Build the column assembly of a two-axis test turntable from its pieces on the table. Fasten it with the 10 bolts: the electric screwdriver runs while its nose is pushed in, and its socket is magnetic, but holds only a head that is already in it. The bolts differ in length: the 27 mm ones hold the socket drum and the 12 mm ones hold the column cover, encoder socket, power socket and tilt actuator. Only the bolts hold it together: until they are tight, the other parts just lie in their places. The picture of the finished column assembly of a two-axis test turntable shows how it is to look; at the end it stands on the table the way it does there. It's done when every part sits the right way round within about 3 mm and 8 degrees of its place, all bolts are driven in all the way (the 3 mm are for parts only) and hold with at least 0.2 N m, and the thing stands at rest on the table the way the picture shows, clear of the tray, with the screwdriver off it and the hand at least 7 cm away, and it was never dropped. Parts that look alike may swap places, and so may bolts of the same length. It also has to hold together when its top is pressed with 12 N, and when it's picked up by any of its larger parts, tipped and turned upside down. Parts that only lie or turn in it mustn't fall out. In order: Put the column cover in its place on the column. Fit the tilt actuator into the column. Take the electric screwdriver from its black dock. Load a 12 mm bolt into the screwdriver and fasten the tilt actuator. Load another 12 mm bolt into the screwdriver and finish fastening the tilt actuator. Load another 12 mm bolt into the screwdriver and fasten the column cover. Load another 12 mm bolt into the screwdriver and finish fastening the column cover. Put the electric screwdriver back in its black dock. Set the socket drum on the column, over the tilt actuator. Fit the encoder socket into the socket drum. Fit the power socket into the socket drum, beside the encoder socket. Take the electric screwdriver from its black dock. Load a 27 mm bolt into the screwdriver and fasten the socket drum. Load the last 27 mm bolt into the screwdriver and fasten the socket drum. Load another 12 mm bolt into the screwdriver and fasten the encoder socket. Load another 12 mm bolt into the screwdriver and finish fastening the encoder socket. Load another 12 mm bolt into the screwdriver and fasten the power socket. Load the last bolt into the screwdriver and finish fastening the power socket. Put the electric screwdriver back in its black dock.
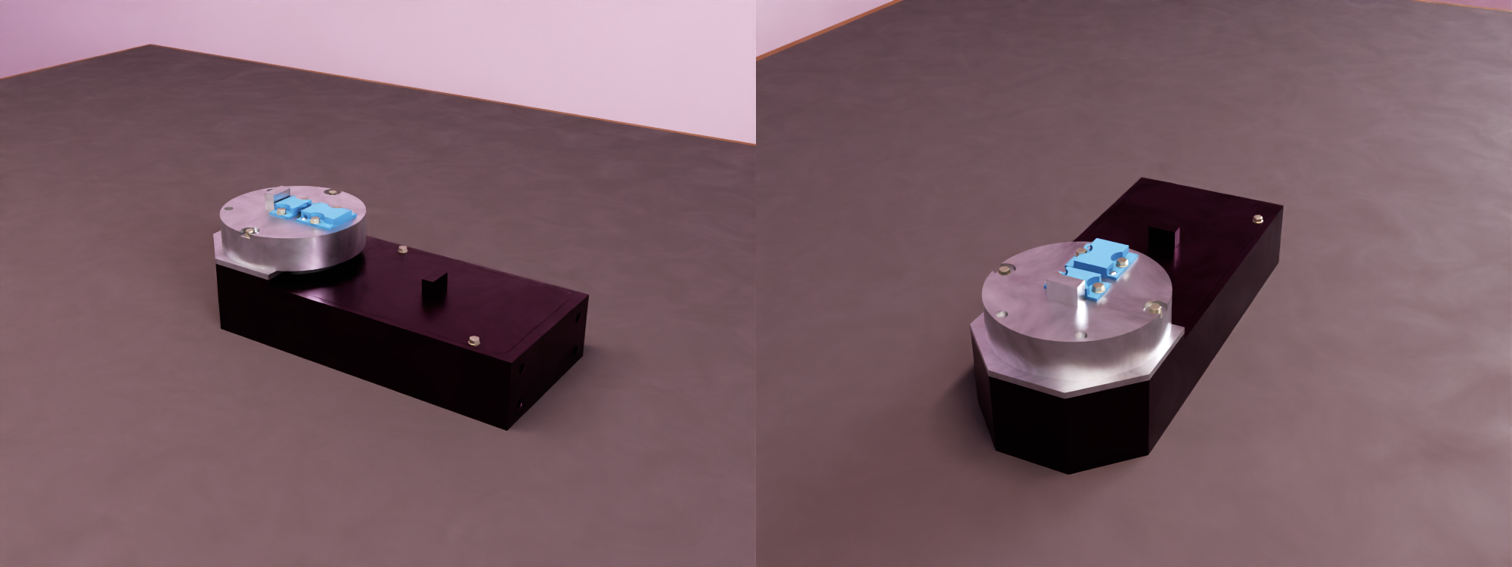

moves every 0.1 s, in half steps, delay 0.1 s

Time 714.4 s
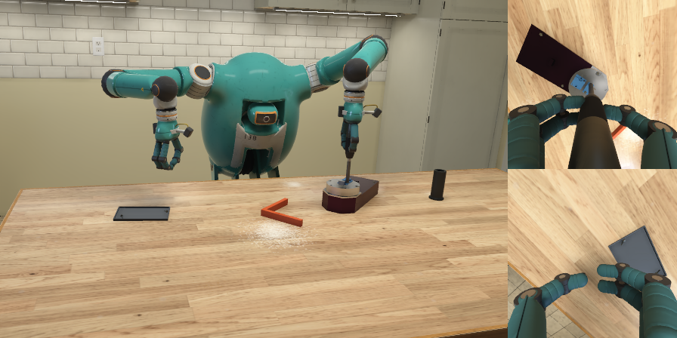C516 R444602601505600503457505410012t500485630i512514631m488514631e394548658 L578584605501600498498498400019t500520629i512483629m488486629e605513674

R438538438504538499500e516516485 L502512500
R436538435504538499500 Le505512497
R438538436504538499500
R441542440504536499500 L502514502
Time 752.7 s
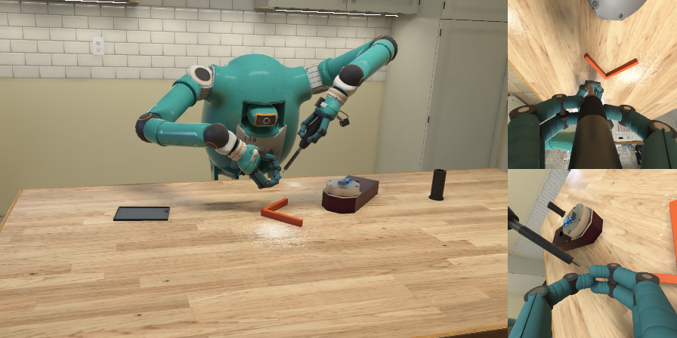C516 R526607605579557520472564428000t500495628i512504630m488504630e424580642 L545579609445582481525494403019t500520629i512483630m488486630e615513681

hold
hold
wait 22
R494496499t500499500i500501500m500501500 L506494501500500498500
R486490497t500495501i500505501m500505500 L514486503501500494500
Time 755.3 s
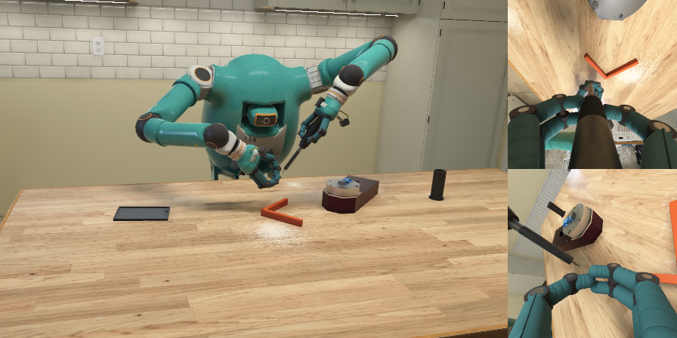C516 R526607605579557520472564428000t500495628i512504630m488504630e424580642 L545579609445582481525494403019t500520629i512483630m488486630e615513681

R468482497497498503500t500491501i500509501m500508500 L533478507504500482500
R449474499492496509500t500492501m500508501 L553474511508500471500e483456513
R431472506486490519500 L572476516513500460500
R419474513480486528500 L585482516515500448500
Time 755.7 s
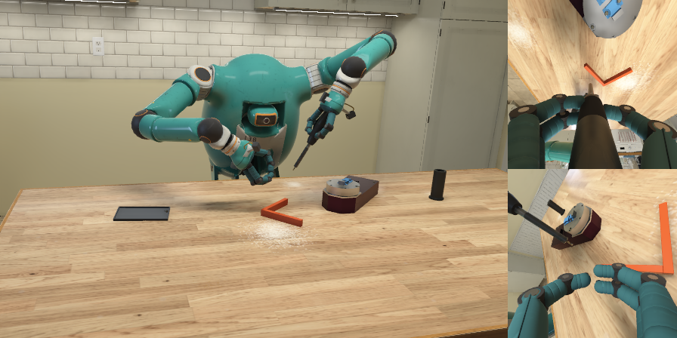C516 R519604604577560519471561426006t500488629i512511630m488511630e419576643 L552575610456588484525495403019t500520629i512483630m488486630e614508683

R412480520476482536500t500499500m500501500 L586492516516500446500
R405478525473480539500 L579494515514500452500e475482495
R404480527473478539500 L557504510510500463500
R404478527475476542500 L536514506507500477500
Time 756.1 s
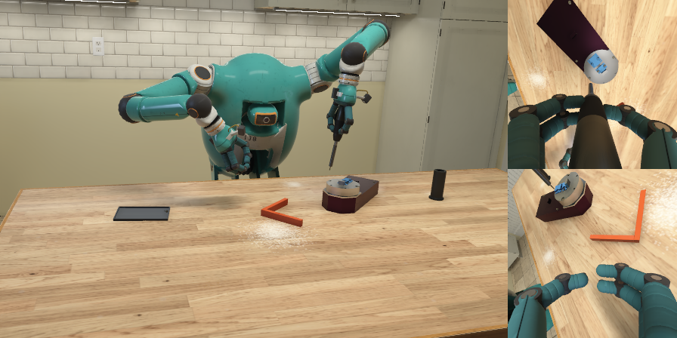C516 R499599608557581515469538413010t500486629i512513631m488513631e409563646 L571573614491599494523496403019t500520629i512483630m488486630e608501684

R404480527478474544500 L518524504504500489500
R405478525481474543500 L506528501
R409480525485474542500 L500522500500500498500
R415482525487474540500 L498514500
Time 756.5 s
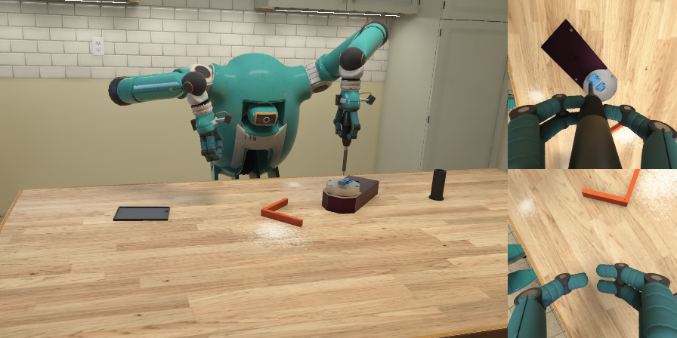C516 R477595613527596507478513403010t500486629i512513631m488513631e401551651 L577578615502600497522497403019t500520629i512483630m488486630e606501682

R432486520491480533500 L498506500
R456490513493488523500 L500502500
R478494506497494514500
R493498503
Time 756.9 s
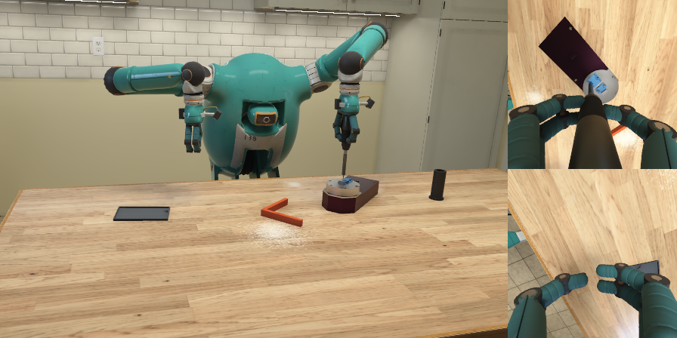C516 R462592618502600501491501400010t500486629i512513631m488513631e397544655 L576580615502600498523497403019t500520629i512483630m488486630e606502681

R500500500500498500500
hold
hold
hold
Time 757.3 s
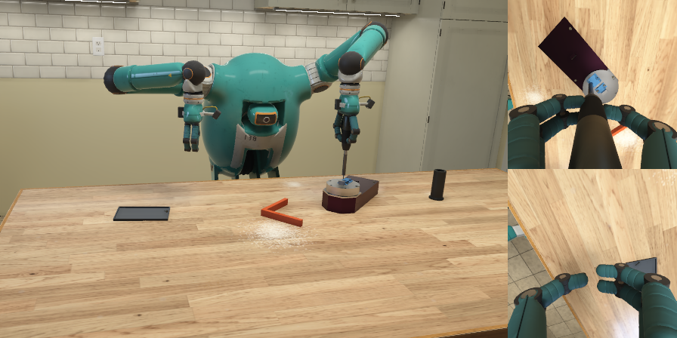C516 R461591618500600500493500400010t500486629i512513631m488513631e397544655 L577580615502600498523497403019t500520629i512483630m488486630e606502681

hold
hold
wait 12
Lm500507497
hold
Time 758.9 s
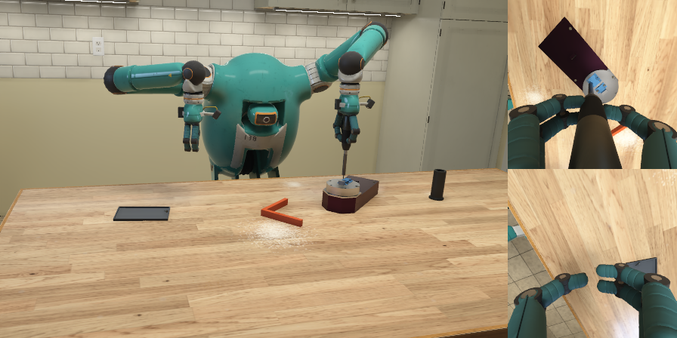C516 R461591618500600500493500400010t500486629i512513631m488513631e397544655 L577580615502600498523497403019t500520629i512483630m488486630e606502681

hold
hold
hold
hold
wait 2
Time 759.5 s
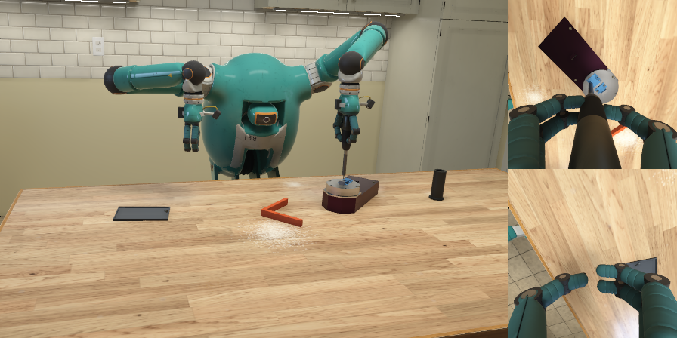C516 R461591618500600500493500400010t500486629i512513631m488513631e397544655 L577580615502600498523497403019t500520629i512483630m488486630e606502681

hold
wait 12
L500500500
L498502500
L498504500
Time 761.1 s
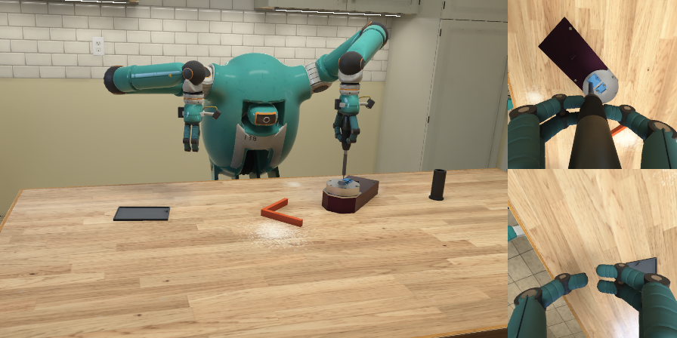C516 R461591618500600500493500400010t500486629i512513631m488513631e397544655 L577580615502600498523497403019t500520629i512483630m488486630e606502681

L500504500
L500504500
hold
hold
hold
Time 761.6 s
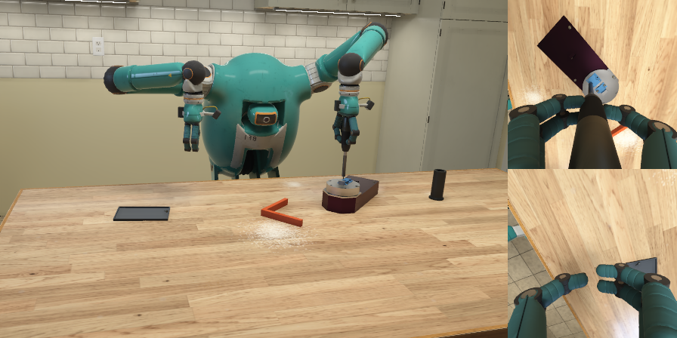C516 R461591618500600500493500400010t500486629i512513631m488513631e397544655 L576581614502600498523497403019t500520629i512483630m488486630e606503681

hold
hold
hold
hold
hold
hold
hold
hold
Lm500508496
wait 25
L500498500
L500494500
hold
L498494500
L498498500
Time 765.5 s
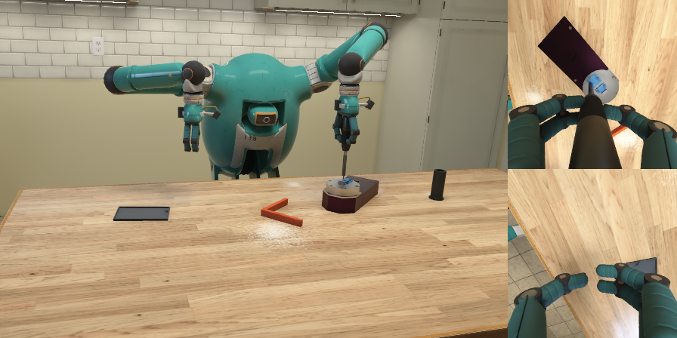C516 R461591618500600500493500400010t500486629i512513631m488513631e397544655 L576581615502600498523497403019t500520629i512483630m488486630e606503681

L498502500
L500504500
hold
L500502500
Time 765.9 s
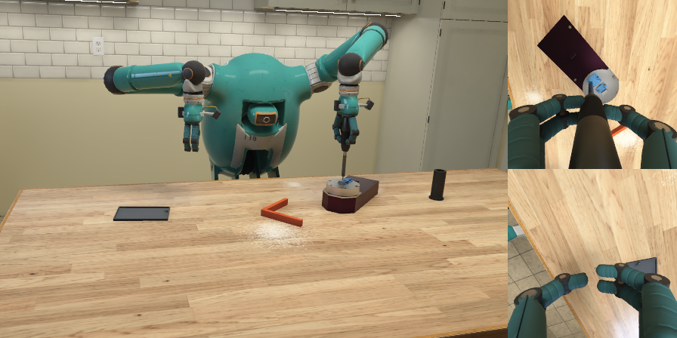C516 R461591618500600500493500400010t500486629i512513631m488513631e397544655 L576581614502600498523497403019t500520629i512483630m488486630e606503681

hold
hold
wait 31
L500500500
L500506500
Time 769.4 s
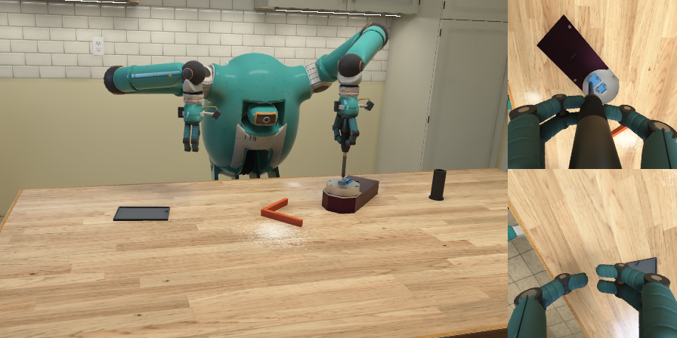C516 R461591618500600500493500400010t500486629i512513631m488513631e397544655 L576582614502600498523497403019t500520629i512483630m488486630e606503681

L500510500i500513493
L500512502
L500510502
hold
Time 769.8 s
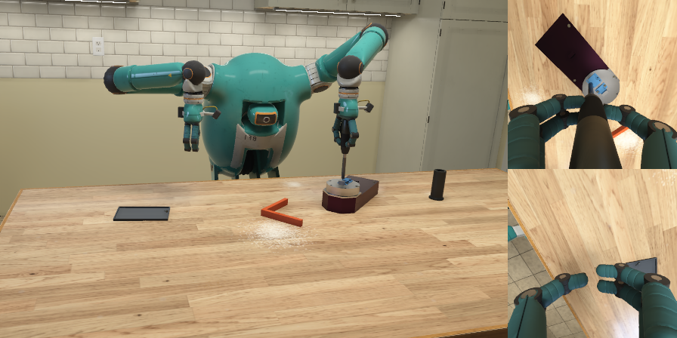C516 R461591618500600500493500400010t500486629i512513631m488513631e397544655 L576583614502600497522497403019t500520629i512483630m488486630e606503680

hold
hold
hold
R500500500 L500510500e513520497
Re500492500 L500512500
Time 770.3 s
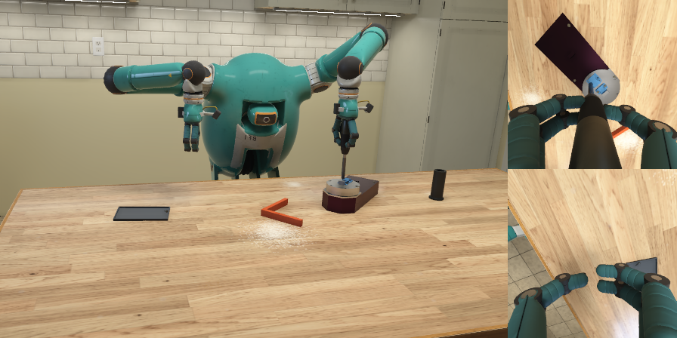C516 R461591618500600500493500400010t500486629i512513631m488513631e397544655 L576583614502600497522497403019t500520629i512483630m488486630e606504680

hold
R497502493500506500500t500499500i500501500m500501500
R493510484500518502500 L502508500
R488526469499534504500 L502512500
